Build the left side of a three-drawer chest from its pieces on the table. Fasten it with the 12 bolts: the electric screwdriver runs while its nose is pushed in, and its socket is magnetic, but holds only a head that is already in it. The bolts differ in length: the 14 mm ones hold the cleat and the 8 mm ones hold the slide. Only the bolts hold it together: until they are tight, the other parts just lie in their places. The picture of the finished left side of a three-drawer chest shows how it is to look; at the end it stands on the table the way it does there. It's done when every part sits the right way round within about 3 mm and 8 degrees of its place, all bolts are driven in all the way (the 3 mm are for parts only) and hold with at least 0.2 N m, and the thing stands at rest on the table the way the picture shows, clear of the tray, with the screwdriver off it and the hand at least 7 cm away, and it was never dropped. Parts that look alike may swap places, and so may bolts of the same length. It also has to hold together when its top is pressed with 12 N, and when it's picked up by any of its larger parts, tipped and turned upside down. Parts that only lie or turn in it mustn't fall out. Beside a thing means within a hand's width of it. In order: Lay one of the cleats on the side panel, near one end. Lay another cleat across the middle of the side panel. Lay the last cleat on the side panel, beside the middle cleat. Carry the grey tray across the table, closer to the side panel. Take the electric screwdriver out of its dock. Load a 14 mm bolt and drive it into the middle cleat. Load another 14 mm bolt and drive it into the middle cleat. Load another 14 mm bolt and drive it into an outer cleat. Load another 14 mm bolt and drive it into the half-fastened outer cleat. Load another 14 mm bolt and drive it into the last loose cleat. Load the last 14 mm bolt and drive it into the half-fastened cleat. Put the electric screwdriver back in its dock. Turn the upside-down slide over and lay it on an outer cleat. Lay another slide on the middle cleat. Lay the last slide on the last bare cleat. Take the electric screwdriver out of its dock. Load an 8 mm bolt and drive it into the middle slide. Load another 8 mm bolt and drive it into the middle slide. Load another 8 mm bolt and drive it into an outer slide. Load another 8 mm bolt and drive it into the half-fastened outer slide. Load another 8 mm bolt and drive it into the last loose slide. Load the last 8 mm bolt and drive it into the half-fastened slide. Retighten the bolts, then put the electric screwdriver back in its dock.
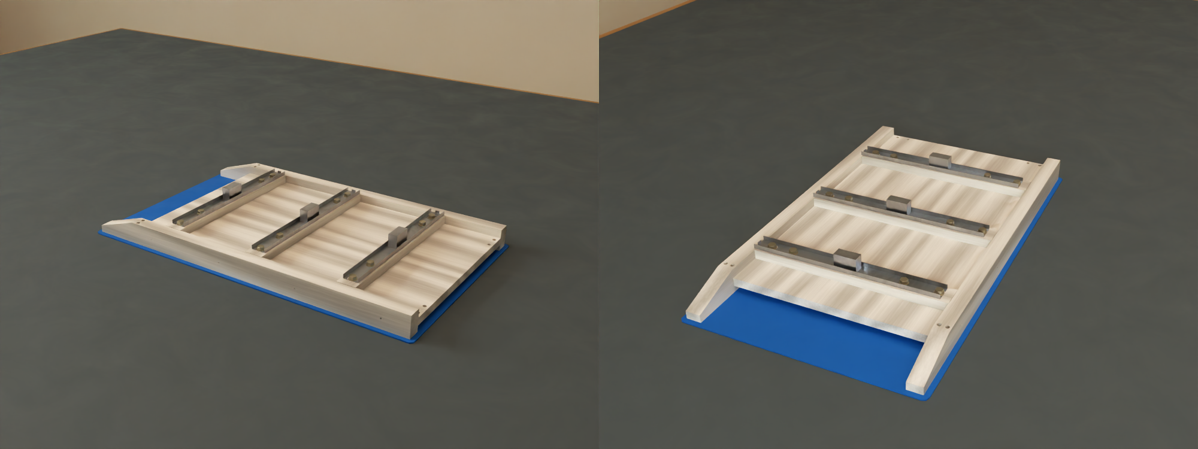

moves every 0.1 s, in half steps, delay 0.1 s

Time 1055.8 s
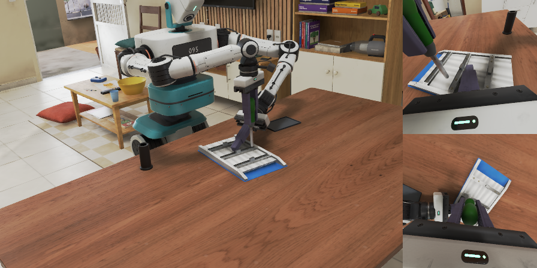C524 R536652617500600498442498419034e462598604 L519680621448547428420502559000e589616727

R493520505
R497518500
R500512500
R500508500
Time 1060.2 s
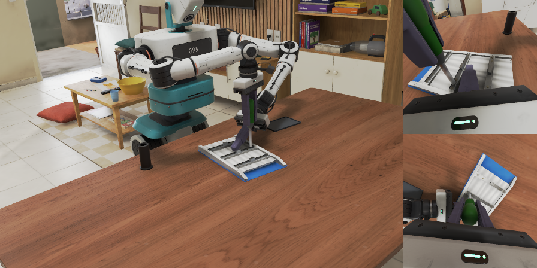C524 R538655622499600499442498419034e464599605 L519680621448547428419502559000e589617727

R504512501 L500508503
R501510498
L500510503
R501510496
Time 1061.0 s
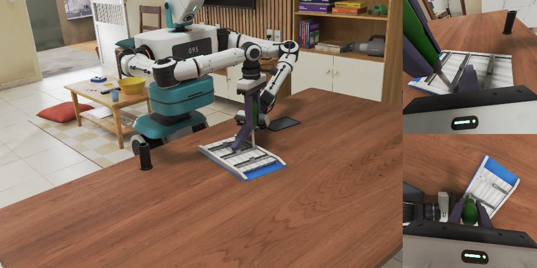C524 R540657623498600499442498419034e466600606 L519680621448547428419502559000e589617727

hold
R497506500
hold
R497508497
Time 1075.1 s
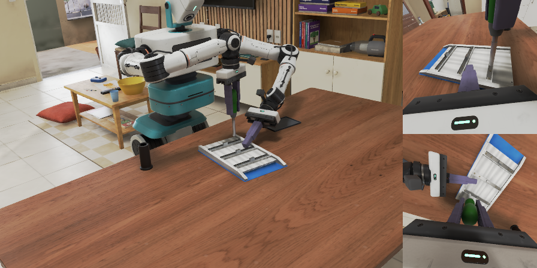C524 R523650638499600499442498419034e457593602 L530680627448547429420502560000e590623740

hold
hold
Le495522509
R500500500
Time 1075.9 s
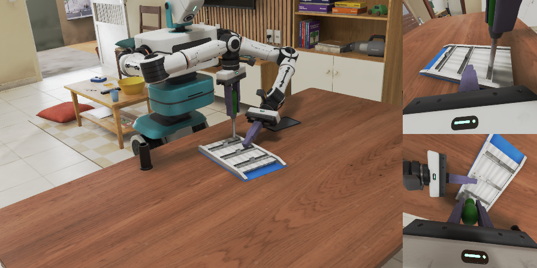C524 R523652638499600499442498419034e457594602 L530680627448547429420502560000e590626742

R500518497
R500512500
R500508503
R500506503
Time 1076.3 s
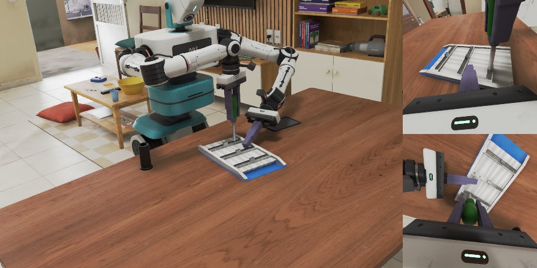C524 R523655638499600499442498419034e457596601 L530680627448547429420502560000e590626742

R500504500
R501502496 L499506502
R501500498
hold
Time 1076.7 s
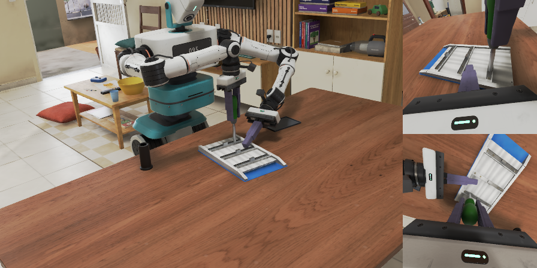C524 R523656638499600499442499419034e457597601 L530680627448547429420502560000e590626742

R500502503
hold
R497502503 L502508501
R496502502
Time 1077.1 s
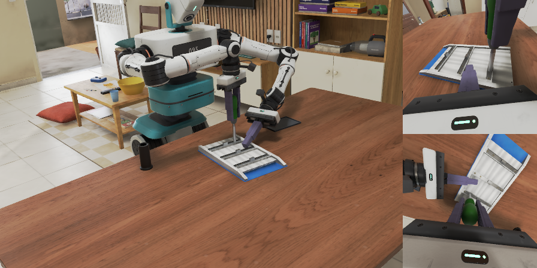C524 R523656638499600498442498419034e457596601 L530680627448547429420502560000e590626742

R496502499
R497504497
R498504496
hold
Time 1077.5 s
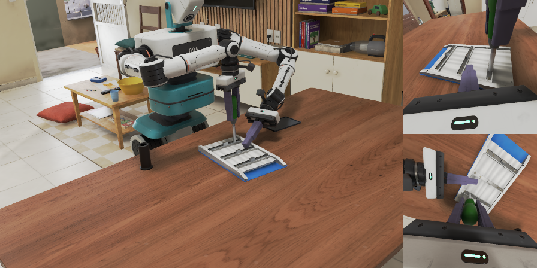C524 R523656638500600499442499419034e456597601 L530680627448547429420502560000e590626742

R501504496
R503506497
R501506498
R500506500
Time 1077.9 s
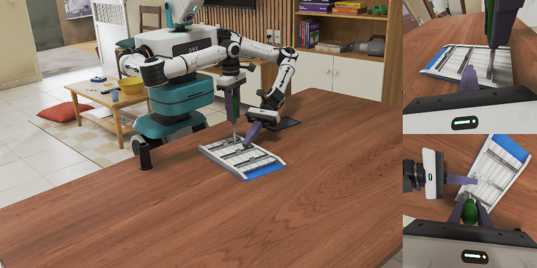C524 R523656638499600500442499419034e456597601 L530680627448547429420502560000e590626742

R498510499
R498514499
hold
R500510497
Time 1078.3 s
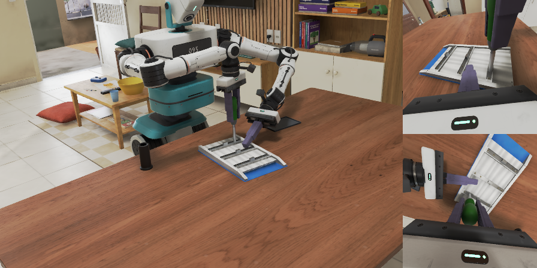C524 R523657638500600499442499418034e456597601 L530680627448547429420502560000e590626742

hold
hold
R498502499
R498496499
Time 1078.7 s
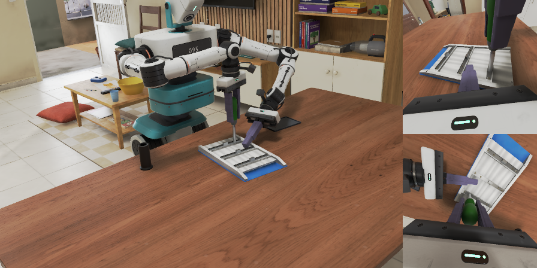C524 R523657638499600499442499419034e456597601 L530680627448547429420502560000e590626742

R500498500
hold
L499506502
hold
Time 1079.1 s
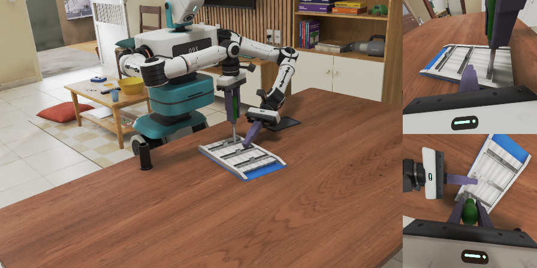C524 R523657638499600499442498419034e457597601 L530680627448547429420502560000e590626742

hold
hold
hold
hold
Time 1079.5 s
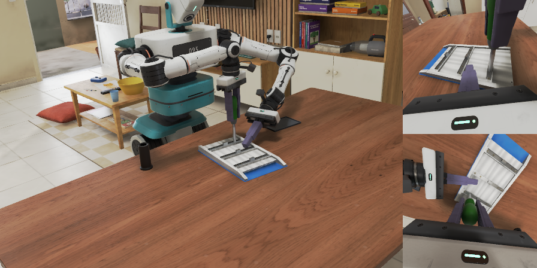C524 R523657638499600499442499419034e457597601 L530680627448547429420502560000e590626742

hold
R498498499
R498494499
R500486500 L502508501
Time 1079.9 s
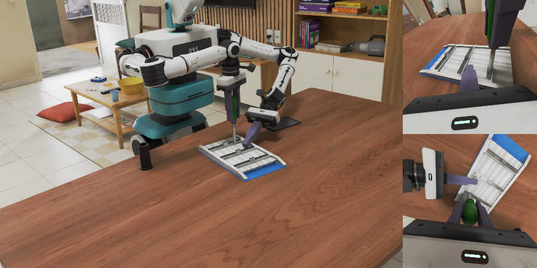C524 R523657638499600499442499419034e456597601 L530680627448547429420502560000e590626742

R505478504
R515480510e520480511 L500506503
R530492517
R530502517 L500508500
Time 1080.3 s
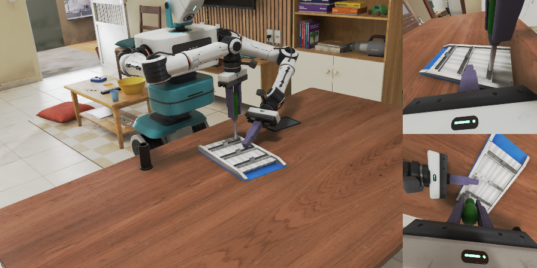C524 R525653639499600499442498419034e458595602 L530680627448547429420501560000e590626742

R518512510
R507514501
R503510500 L500508503
R501506498
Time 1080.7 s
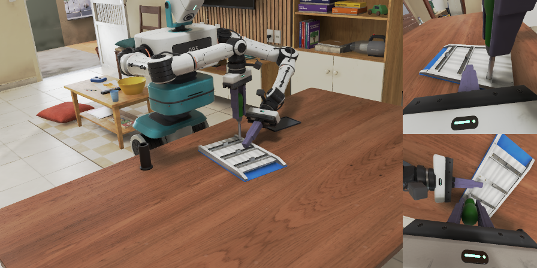C524 R528656641499600499442498419034e463595604 L530680627448547429420502560000e590626742

hold
R501502498
R503504500
R503504503
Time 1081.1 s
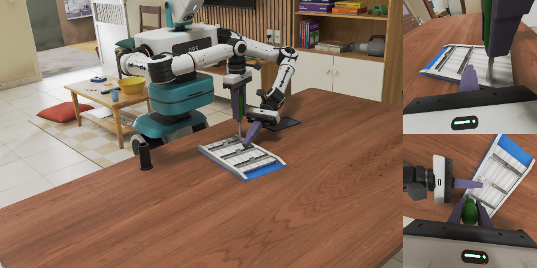C524 R529656641499600499442498419034e462596604 L530680627448547429420502560000e590626742

R502502504
R500502503
R497502503 L502506501
R497502500
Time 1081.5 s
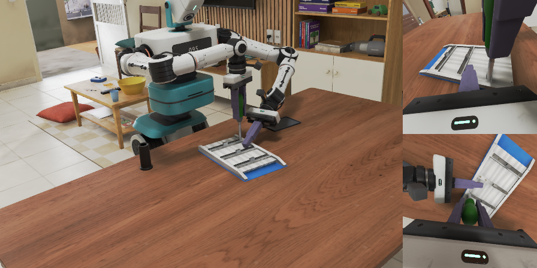C524 R529656642499600498442498419034e463595605 L530680627448547429420502560000e590626742

R497504497
hold
R498504496
hold
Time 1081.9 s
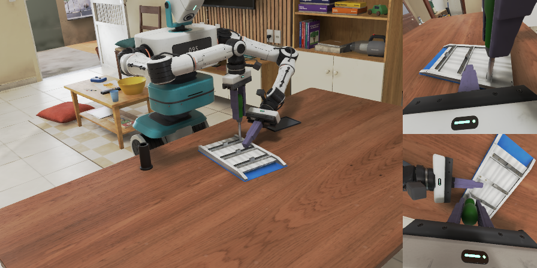C524 R528656641500600499442499419034e462596604 L530680627448547429420501560000e590626742

R501504496
R501504498
R500506500
R499508502
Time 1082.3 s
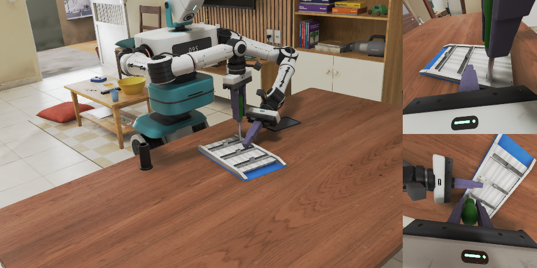C524 R529656641499600499442499419034e462596604 L530680627448547429420502560000e590626742

R497512500 L500508500
R498514499
hold
hold
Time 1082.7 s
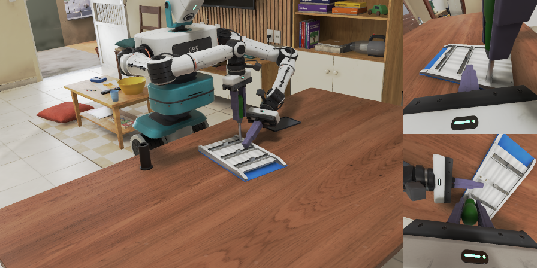C524 R529657641499600499442498419034e462596604 L530680627448547429420502560000e590626742

hold
R498504499 L500506503
R497500500
R497496500
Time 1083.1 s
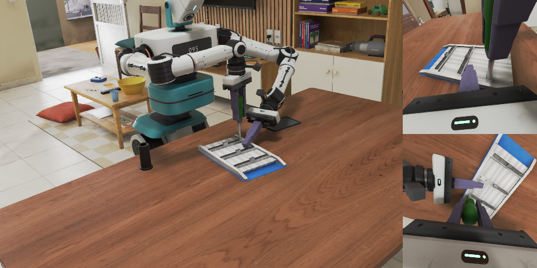C524 R529657641500600499442499419034e462596604 L530680627448547429420502560000e590626742

hold
hold
hold
L500504500
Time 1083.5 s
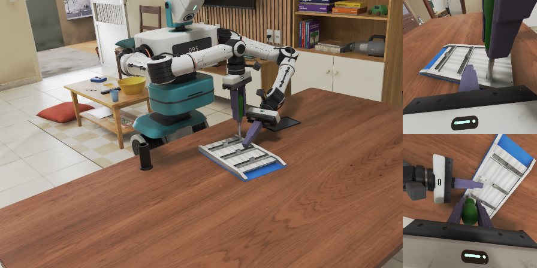C524 R529657641500600498442499419034e462596604 L530680627448547429420502560000e590626742

hold
hold
L502506501
hold
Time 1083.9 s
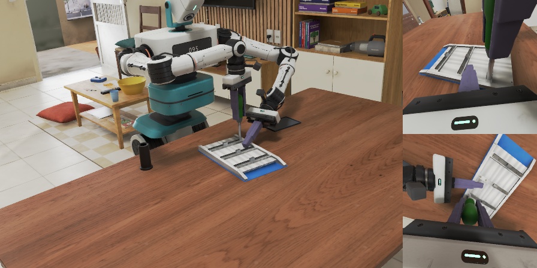C524 R529657641500600498442499419034e462596604 L530680627448547429420502560000e590626742

hold
R498498499
R498494499
R499488502 L499506502
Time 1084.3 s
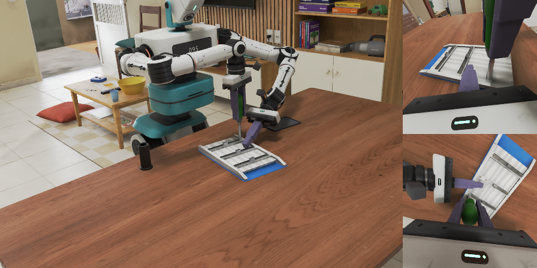C524 R529657641500600499442499419034e462596604 L530680627448547429420502560000e590626742

R499480502
R500478500
R501484498
R501490498 L502502501
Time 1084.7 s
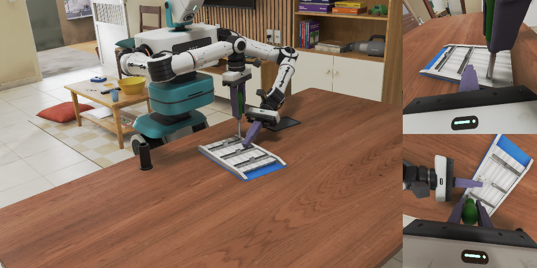C524 R528653641499600499442498419034e462594604 L530680627448547429420502560000e590626742

R500494500 L500492503
R500496500 L499484502
hold
L500496500
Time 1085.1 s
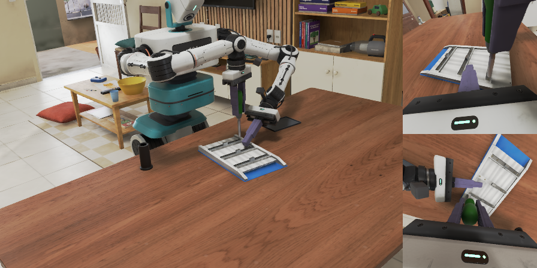C524 R528653641499600499442498419034e462594604 L530678628448548429420501560000e590624742

hold
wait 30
R500496500 L500498500
R500490500 L500490500
R498478499 L505480504500500497500
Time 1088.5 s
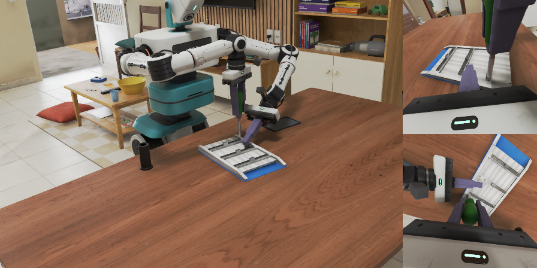C524 R528652641499600499442498419034e462594604 L530677627448548429420501560000e590624742

R487464494500504500500 L517474520500506484500
R469456487500508500500 L531474538502512473514
R442462476500514500500 L545478555501520462508
R422472466500518500500 L555484569503528453510
